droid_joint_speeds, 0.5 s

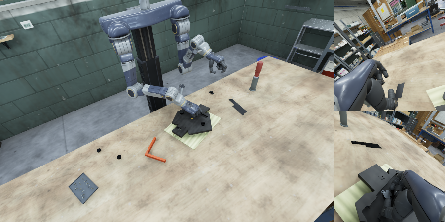R joints 10 12 -40 86 25 -57 -4, 445 43 48, -11 22 -97, 82 57 4, 13, tips 18 27 106, 17 66 107, 6 44 74, -10 40 66, -21 39 59. L joints 0 8 -4 134 -17 -90 23, 441 231 279, 32 0 -95, -86 -42 -29, 19, tips 17 -23 106, 17 -71 108, 6 -44 74, -10 -40 66, -22 -39 60. Torso joints 631. Base. Camera 1070 -433 829, -67 30 -68, 50 86 -12

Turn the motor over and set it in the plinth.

[-0.01, 0.04, 0.02, 0.18, -0.02, -0.19, 0.09, 0.81, 0.000, -0.008, -0.001, 0.001, 0.008, -0.002, 0.000, 0.000, 0.000, 0.000, 0.000, 0.000, 0.000, 0.000, 0.000, 0.00, 0.00, 0.00, 0.01, 0.00, 0.00, 0.00, 0.80, 0.000, 0.000, 0.000, 0.000, 0.000, 0.000, 0.000, 0.000, 0.000, 0.000, 0.000, 0.000, 0.000, 0.000, 0.000, 0.000, 0.000, 0.000, 0.000]
